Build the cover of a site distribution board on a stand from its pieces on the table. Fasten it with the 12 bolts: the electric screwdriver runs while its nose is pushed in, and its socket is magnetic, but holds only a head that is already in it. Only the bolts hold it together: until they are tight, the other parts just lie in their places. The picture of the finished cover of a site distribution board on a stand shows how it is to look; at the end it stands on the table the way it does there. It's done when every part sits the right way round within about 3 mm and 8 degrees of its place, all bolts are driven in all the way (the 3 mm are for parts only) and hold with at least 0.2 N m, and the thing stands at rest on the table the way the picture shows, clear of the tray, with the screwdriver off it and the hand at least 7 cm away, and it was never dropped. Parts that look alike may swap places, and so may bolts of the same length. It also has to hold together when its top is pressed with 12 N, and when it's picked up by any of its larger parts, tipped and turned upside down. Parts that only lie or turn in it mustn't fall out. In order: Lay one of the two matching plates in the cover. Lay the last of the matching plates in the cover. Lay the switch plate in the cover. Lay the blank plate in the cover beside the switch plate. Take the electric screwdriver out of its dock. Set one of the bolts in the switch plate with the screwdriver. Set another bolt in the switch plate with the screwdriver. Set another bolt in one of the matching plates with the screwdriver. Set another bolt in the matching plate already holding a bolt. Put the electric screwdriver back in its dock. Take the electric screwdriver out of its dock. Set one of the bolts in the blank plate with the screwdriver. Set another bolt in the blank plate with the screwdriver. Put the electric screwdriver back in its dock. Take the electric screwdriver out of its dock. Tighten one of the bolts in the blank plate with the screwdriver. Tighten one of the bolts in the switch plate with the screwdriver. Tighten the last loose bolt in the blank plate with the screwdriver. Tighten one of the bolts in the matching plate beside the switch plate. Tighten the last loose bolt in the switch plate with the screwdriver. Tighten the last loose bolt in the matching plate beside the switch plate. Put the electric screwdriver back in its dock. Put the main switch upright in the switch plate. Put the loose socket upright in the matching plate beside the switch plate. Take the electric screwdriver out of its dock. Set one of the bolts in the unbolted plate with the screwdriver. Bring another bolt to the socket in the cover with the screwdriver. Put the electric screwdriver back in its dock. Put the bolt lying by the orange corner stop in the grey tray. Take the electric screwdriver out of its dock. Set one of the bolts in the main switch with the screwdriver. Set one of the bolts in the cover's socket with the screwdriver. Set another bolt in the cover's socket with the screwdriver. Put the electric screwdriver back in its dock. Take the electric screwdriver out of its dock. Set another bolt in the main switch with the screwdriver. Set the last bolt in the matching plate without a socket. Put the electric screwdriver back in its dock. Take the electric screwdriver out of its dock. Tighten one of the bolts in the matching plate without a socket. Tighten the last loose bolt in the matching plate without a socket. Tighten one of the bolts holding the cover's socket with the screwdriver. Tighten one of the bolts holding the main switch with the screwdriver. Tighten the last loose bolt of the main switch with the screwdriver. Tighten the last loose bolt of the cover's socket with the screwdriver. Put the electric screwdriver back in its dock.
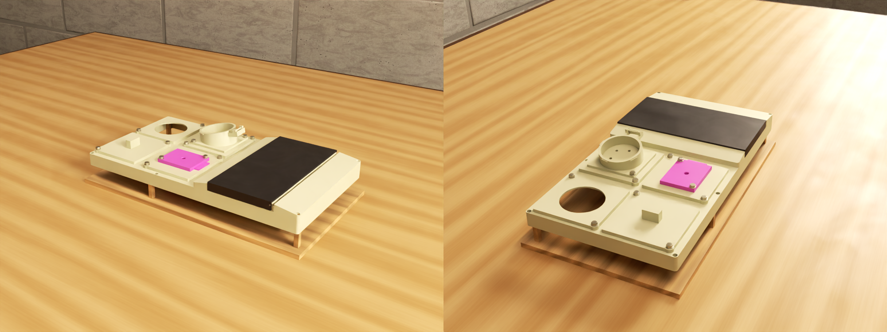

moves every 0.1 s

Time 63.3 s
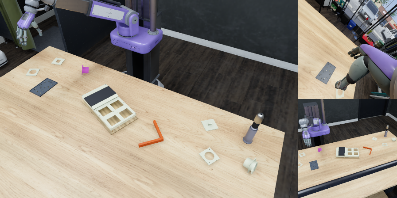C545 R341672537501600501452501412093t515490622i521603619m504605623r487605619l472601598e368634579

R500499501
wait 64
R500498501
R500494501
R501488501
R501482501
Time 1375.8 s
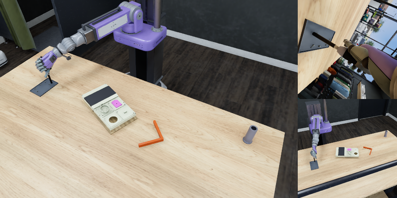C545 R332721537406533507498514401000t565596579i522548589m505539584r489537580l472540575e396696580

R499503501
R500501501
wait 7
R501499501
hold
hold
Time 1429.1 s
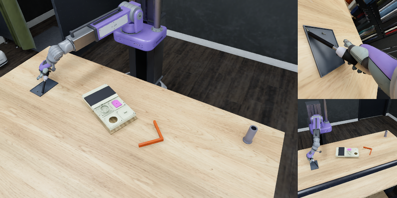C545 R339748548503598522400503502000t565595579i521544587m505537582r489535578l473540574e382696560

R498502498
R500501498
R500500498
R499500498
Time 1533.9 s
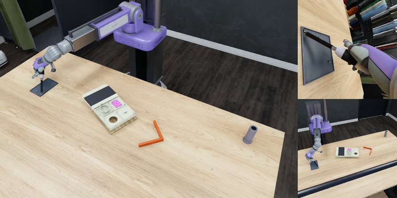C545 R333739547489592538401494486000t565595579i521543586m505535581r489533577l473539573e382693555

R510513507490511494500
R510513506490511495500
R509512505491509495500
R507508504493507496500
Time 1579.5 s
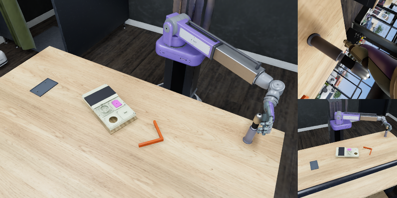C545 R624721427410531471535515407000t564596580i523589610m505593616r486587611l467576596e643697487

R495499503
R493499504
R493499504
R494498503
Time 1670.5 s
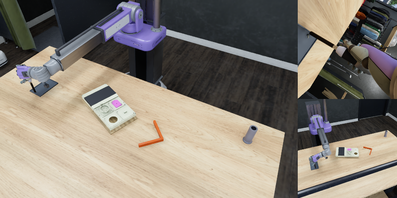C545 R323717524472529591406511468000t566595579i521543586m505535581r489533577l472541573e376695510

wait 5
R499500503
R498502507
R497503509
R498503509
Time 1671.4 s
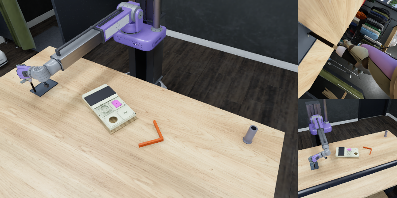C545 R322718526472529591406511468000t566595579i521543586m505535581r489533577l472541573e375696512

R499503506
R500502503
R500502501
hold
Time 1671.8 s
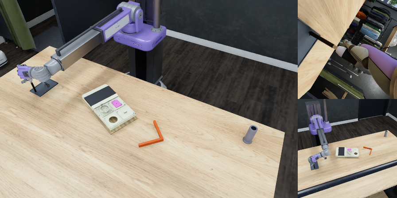C545 R322719528472529592406511468000t566595579i521543586m505535581r489533577l472541573e375697513

R499500501
R500499501
hold
hold
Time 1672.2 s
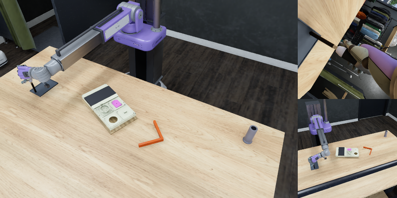C545 R322720528472529591406511468000t566595579i521543586m505535581r489533577l472541573e375697513

hold
hold
hold
R500499501
R500500501
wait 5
R500499500500497500500
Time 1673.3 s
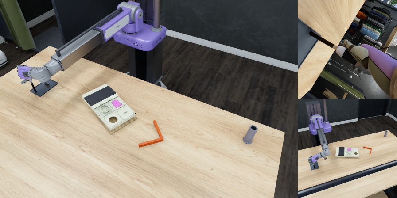C545 R322720528472530591406511468000t565595579i521543586m505535581r489533577l472541573e375697513

R500499500500490500500
R500500500500484500500
R500499500500482500500
R500499499500481500500
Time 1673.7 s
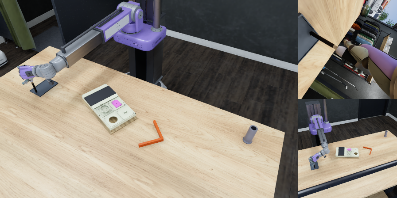C545 R321720526453530583415511448000t565596579i521543586m505535581r489533577l472541573e380697521

R500500499500481500500
R501500499500481500500
R501499499500481500500
R501499498500481500500
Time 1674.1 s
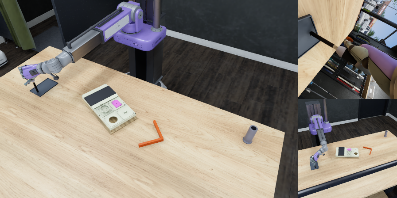C545 R320720525432530567433511427000t565596579i521543586m505535581r489533577l472541573e385697532

R502499498499481500500
R502499498499481500500
R502499497500481500500
R503499497500481500500
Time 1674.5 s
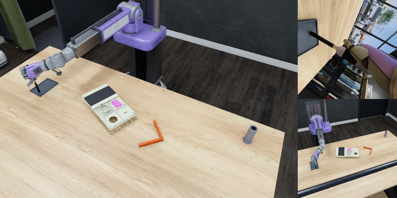C545 R320720522417530546455510412000t565596579i521543586m505535581r489533577l472541573e388697543

R503499497500481500500
R503499497500481500500
R503499496500481500500
R504499496499481500500
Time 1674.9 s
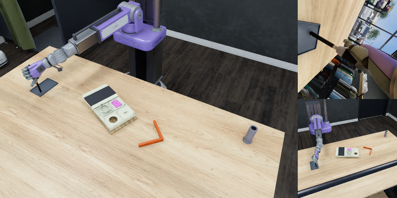C545 R322720519407530522480510403000t565596579i521543586m505535581r489533577l472541573e388697554

R504500497499481500500
R503499497500484500500
R501499499500491500500
hold
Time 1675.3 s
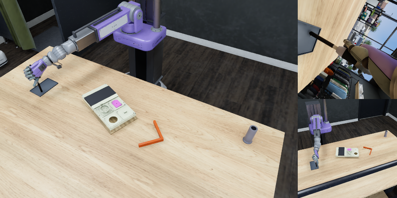C545 R323720517405530505498510401000t565596579i521543586m505535581r489533577l472541573e386697561

R500498502
R500496502
R500494502
R500493501
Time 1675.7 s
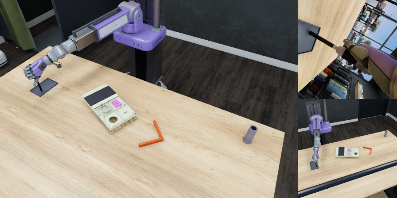C545 R323719517405530505498510401000t565595579i521542586m505535581r489533577l472541573e386696562

hold
hold
hold
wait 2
R500498501500501499500
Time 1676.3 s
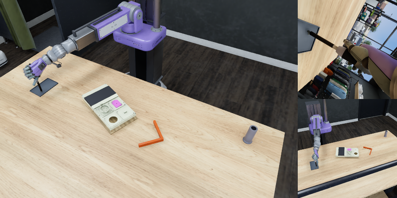C545 R322718517405530505498510401000t565595579i521542586m505535581r489533577l472541573e386696562

R500499501500503499500
R501499501500506500500
R502499502500511500500
R503497502500514499500
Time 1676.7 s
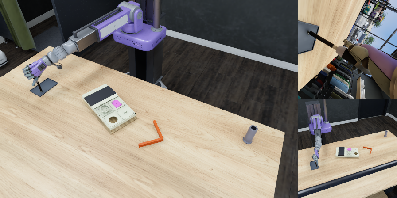C545 R323718518406530516486510401000t565595579i521542586m505535581r489533577l472541573e388696558

R503496503500516500500
R503496503500518500500
R502497503500518500500
R501497502499518500500
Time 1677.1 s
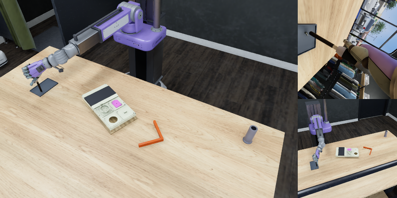C545 R324717520413530539462510408000t566595579i521542586m505535581r489533577l472541573e391695549

R501497503500518500500
R501497503500518500500l500499498
R502497502500518500500
R502497502500518499500
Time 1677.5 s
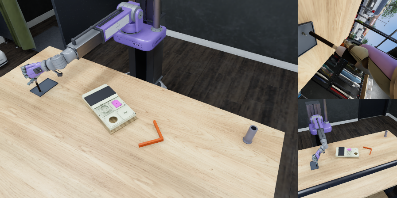C545 R324717521426530560440510421000t566595579i521542586m505535581r489533577l472540573e391695537

R503498501500518499500
R504498501500518500500
R504498501500518500500
R504498501500518499500
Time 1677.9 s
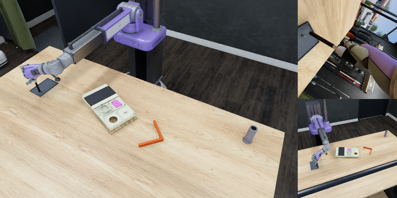C545 R327716522443529577422510439000t566595579i521542586m505535581r489533577l472540573e389694525

R504499501500518499500
R504499501500517500500
R504499500500517500500
R503499500500515499500
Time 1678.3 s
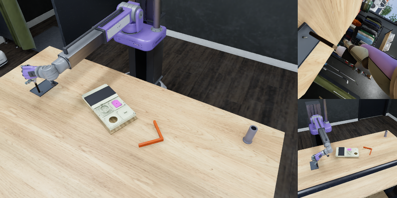C545 R329716523464529589409510460000t566595579i521542586m505535581r489533577l472540573e385695514

R502499501500511499500
R501499502500507500500
R501499501
hold
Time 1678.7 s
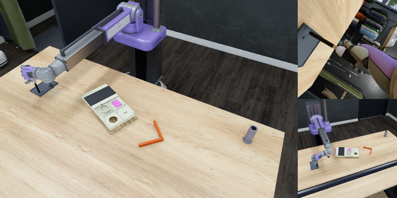C545 R330716523471529591406510467000t566595579i521542586m505535581r489533577l472540573e382695510

R500498501499501499500
R500498501
hold
hold
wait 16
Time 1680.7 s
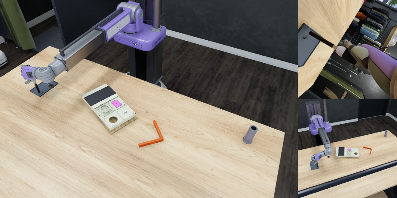C545 R330716523472529592406510468000t566595579i521542586m505535581r489533577l472540573e382694509

R500499503
R501500506
R502502510
R503503513
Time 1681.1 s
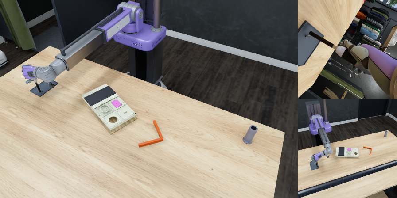C545 R330717526472529591406510468000t566595579i521542586m505535581r489533577l472540573e382695511

R502503513
R501502510
R501502506
R500502502
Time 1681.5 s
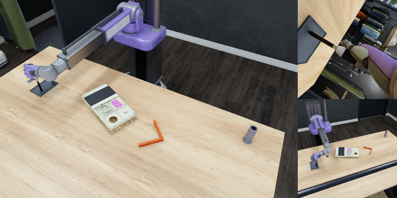C545 R331719529472529591406510468000t566595579i521542586m505535581r489533577l472540573e383696515

R500501501
R500501501
hold
hold
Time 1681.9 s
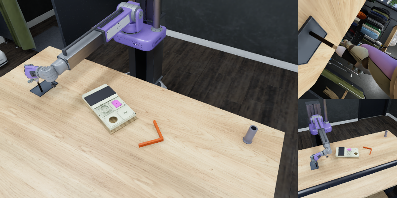C545 R331720529472529592406510468000t566595579i521542586m505535581r489533577l472540573e383697515

hold
hold
hold
hold
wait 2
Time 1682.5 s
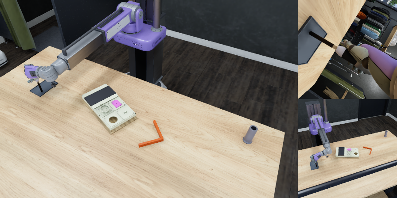C545 R331720529472529592406510468000t566595579i521542586m505535581r489533577l472540573e383697515

R500499501
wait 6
R500500501
hold
hold
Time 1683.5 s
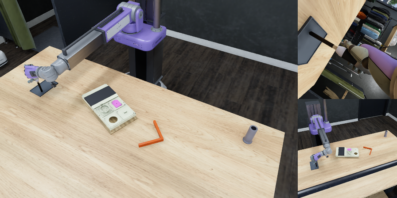C545 R331720529472530591406510468000t565595579i521542586m505535581r489533577l472540572e383697515

hold
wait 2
R500499500500498501500
R498499500500492501500
R496499500500486500500
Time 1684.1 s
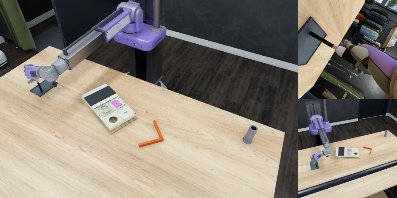C545 R330720528468530590407510464000t565595579i521542586m505535581r489533577l472540572e384698517

R496499500500483500500
R496499499500482500500
R496499499500481500500
R496500499500481500500
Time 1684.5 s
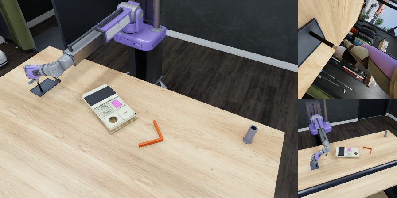C545 R328720527446530579420510441000t565595579i521542586m505535581r489533577l472540572e389697527

R496500498499481500500
R496500498499481500500
R496500498500481500500
R496500497500482501500
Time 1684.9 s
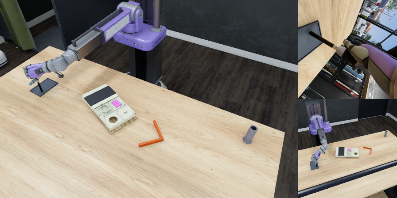C545 R325720525427530561438510422000t565596579i521542586m505535581r489533576l472540572e391697538

R496500497500482501500
R497499497500481500500
R497500497500481500500
R497500496500481500500
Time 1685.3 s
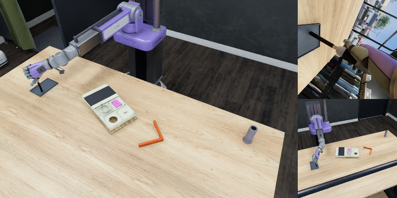C545 R324720522414530540461510408000t565596579i521542586m505535581r489533576l472540572e391697549

R497500496500482500500
R498500496499482501500
R499500496499481501500
R499500496500482500500
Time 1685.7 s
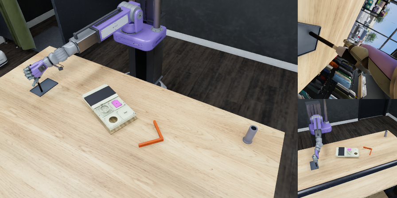C545 R323720519406531516487509401000t565595579i521542586m505535581r489533576l472540572e388697558

R499499498500489500500
hold
R499498501
R499497501
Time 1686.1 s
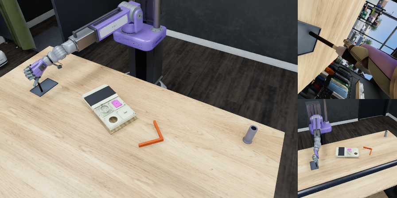C545 R323720518405531507496510401000t565595579i521542586m505535581r489533576l472540572e386697561

R499495501
R500494501
R500495501500499500500
hold
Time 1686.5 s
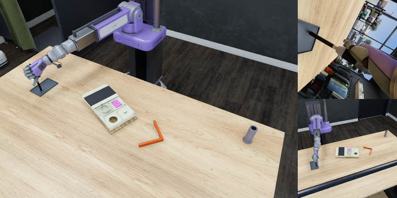C545 R322719518405530506497510401000t566595579i521542586m505535581r489533576l472540572e386696562

hold
hold
hold
R501498501500501500500
R501498501500503499500
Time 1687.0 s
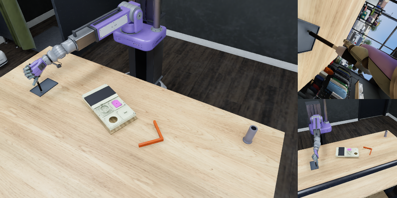C545 R322718518405530506497510401000t566595579i521542586m505535581r489533576l472540572e386696562

R502498502500507499500
R502498502500511500500
R502497502500515500500
R501497502500517500500
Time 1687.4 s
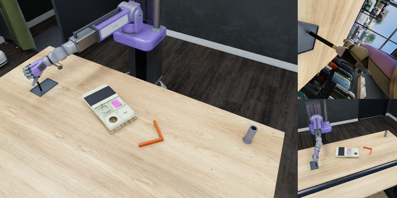C545 R323718519407530520482510402000t566595579i521542586m505535581r489533576l472540572e389696556

R502496502499517500500
R502496503499517500500
R502497503500518499500
R501497503500518499500
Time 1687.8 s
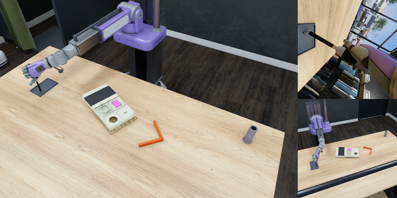C545 R324717520415530543458509410000t566595579i521542586m505535581r489533576l472540572e391695546

R501497502500518500500
R503498502500518500500
R503498502500517499500
R504498501500517499500
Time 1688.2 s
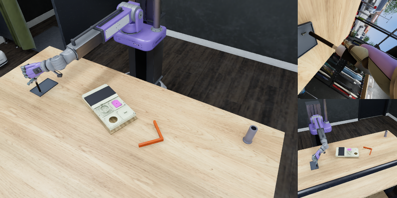C545 R325717522428530563437509423000t566595579i521542586m505535581r489533576l472540572e391694534

R504498501500518500500
R504499501501518500500
R504499500501517499500
R504499500500517499500
